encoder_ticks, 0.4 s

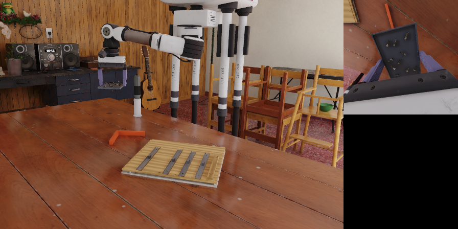R joints -36 89 80 115 -93 -99 -108, 653 -162 229, 0 0 -100, 48 -87 0, 96. Torso joints 674. Base. Camera 1597 730 439, -82 -50 -27, -53 85 2
1643,3057,2959,3356,989,919,814,96,674,0,0,2048

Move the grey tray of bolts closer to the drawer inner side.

1472,3023,2983,3441,1018,922,627,92,680,0,0,2048
